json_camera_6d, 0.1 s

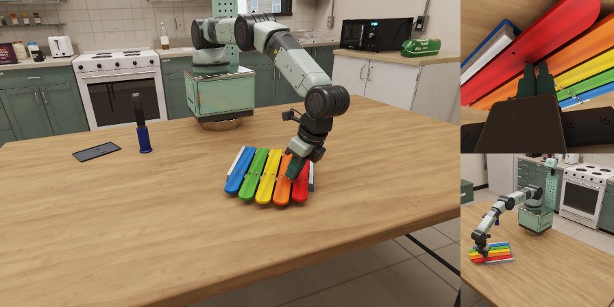R 170 54 763, -20 75 63, -72 32 -62, 6. Camera 431, -4 -90 -43
{"arm": {"position": [0.170, 0.054, 0.763], "rotation": [0.668, 0.573, -0.475, -0.716, 0.322, -0.619], "gripper": 0.006}}

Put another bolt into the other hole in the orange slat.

{"arm": {"position": [0.170, 0.056, 0.765], "rotation": [0.669, 0.571, -0.476, -0.716, 0.322, -0.620], "gripper": 0.000}}
